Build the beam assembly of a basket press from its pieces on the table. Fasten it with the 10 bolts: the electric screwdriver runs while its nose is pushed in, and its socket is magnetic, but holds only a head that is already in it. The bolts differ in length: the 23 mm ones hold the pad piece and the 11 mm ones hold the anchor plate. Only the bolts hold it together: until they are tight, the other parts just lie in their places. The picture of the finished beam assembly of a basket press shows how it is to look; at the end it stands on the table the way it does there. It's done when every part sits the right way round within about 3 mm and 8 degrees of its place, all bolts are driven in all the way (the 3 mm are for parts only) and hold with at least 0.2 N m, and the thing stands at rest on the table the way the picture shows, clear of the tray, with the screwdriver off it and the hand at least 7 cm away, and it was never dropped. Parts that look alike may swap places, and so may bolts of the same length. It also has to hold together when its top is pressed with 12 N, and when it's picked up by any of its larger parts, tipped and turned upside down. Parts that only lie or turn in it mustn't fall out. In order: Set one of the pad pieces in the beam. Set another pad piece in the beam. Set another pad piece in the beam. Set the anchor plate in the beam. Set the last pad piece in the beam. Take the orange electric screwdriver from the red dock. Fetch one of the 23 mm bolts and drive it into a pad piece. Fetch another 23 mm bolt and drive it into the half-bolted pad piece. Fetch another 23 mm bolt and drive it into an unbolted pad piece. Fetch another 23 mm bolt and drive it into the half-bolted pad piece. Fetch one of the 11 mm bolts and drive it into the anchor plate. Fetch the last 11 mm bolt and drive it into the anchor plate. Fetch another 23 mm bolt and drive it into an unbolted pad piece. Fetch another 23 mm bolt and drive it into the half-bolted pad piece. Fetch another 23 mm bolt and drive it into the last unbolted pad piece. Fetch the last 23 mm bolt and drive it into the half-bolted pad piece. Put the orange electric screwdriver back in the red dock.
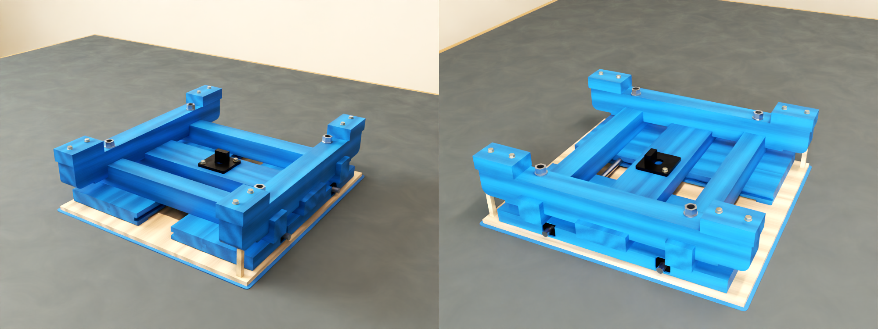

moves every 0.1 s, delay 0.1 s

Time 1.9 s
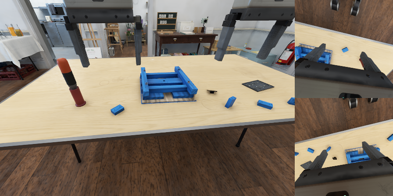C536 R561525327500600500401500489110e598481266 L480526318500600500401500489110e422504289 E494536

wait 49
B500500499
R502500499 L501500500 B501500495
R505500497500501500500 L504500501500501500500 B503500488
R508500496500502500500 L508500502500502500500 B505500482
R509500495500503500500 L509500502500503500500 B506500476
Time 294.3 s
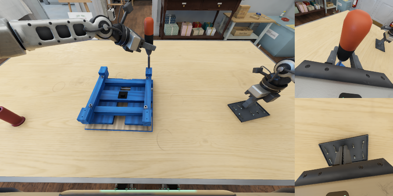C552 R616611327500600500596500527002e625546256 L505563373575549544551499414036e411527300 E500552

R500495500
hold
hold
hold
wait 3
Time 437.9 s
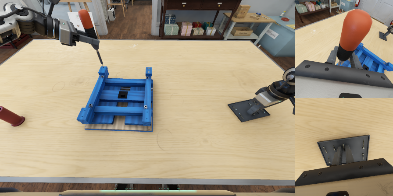C552 R619613319500600500405500468012e627547248 L446558374575549544551499414036e387532279 E500552

L501502500
L501502500
hold
L500502500
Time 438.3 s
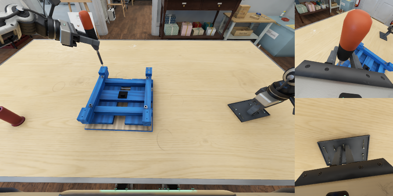C552 R619613319500600500405500468012e627547248 L446559374575549544551500414036e387532280 E500552

hold
hold
hold
hold
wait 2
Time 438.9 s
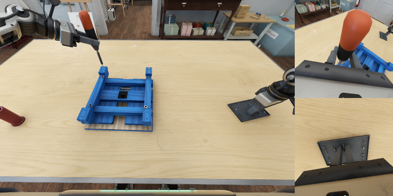C552 R619613319500600500405500468012e627547248 L446559374575549544551500414036e387532280 E500552

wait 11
R500502499500500500496
L500500500
L500499500
L500498500
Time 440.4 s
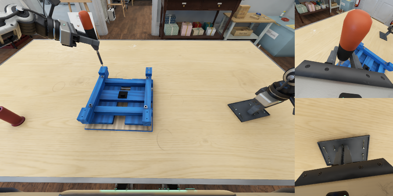C552 R619613319500600501405500468005e628546248 L446559374575549544551500414036e387532280 E500552

L500497501
R500502499
R500501498 L501498500
R500501496 L501499500
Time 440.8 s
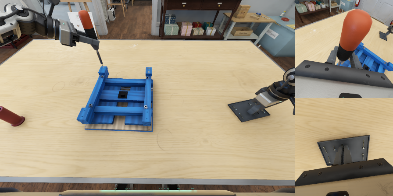C552 R619613318500600501405500468005e628546247 L446559374575550544551499414036e387532280 E500552

R501501496 L500501500
L500501500
L500502500
R500500499499500500495
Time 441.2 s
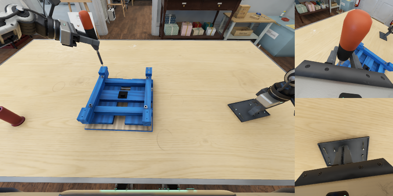C552 R619613318500600501405500468005e628545247 L446559374575549544551499414036e387532280 E500552

hold
hold
hold
hold
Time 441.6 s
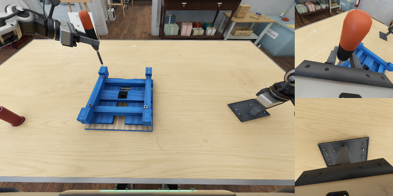C552 R619613317500600500405500468000e628545247 L446559374575549544551499414036e387532280 E500552

hold
hold
R500496500
R501492500
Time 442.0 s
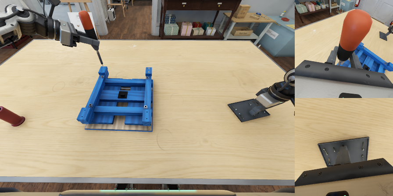C552 R619613317500600500405500468000e628546247 L446559374575549544551499414036e387532280 E500552

R501490501
R500491501e500500499
hold
hold
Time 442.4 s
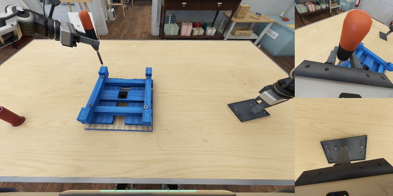C552 R619609317500600500405500468000e628545247 L446559374575549544551499414036e387532280 E500552

R500500500
hold
hold
hold
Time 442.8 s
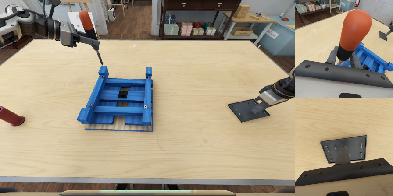C552 R619609317500600500405500468000e628545247 L446559374575549544551499414036e387532280 E500552

hold
hold
hold
hold
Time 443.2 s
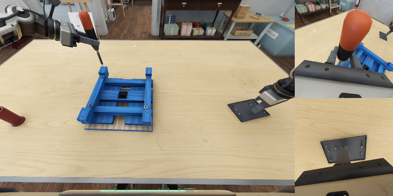C552 R619609317500600500405500468000e628545247 L446559374575549544551499414036e387532280 E500552

hold
hold
hold
hold
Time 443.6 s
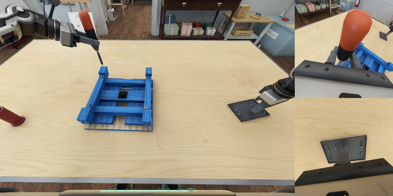C552 R619609317500600500405500468000e628545247 L446559374575549544551499414036e387532280 E500552

hold
hold
hold
hold
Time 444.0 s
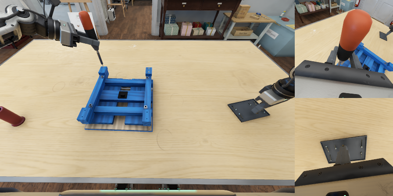C552 R619609317500600500405500468000e628545247 L446559374575549544551499414036e387532280 E500552

hold
hold
hold
hold
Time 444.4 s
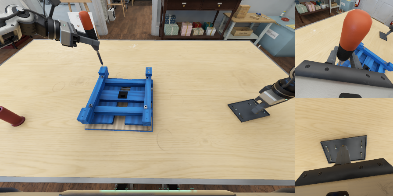C552 R619609317500600500405500468000e628545247 L446559374575549544551499414036e387532280 E500552

hold
hold
hold
hold
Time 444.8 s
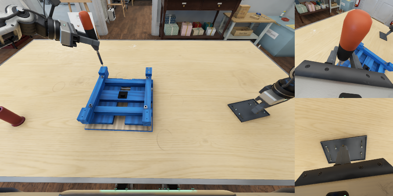C552 R619609317500600500405500468000e628545247 L446559374575549544551499414036e387532280 E500552

hold
hold
hold
hold
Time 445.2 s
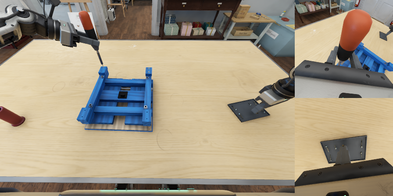C552 R619609317500600500405500468000e628545247 L446559374575549544551499414036e387532280 E500552

hold
hold
hold
hold
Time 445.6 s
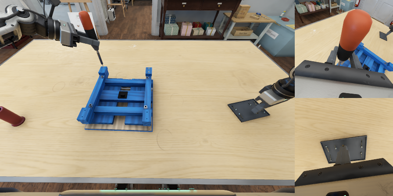C552 R619609317500600500405500468000e628545247 L446559374575549544551499414036e387532280 E500552

hold
hold
hold
hold
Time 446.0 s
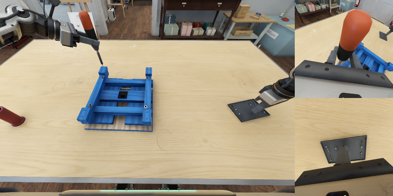C552 R619609317500600500405500468000e628545247 L446559374575549544551499414036e387532280 E500552

R500501500 L500501500
R500503500 L500499500
R500506500 L500496501
R500508500 L499494503
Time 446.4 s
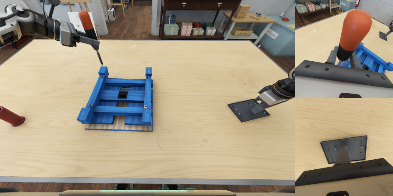C552 R619610317500600500405500468000e628545247 L446559374575549544551499414036e387532280 E500552

R500508500 L499492503
R500506500 L499492503
R499504500500500500514 L499495502
R500502500500500500507
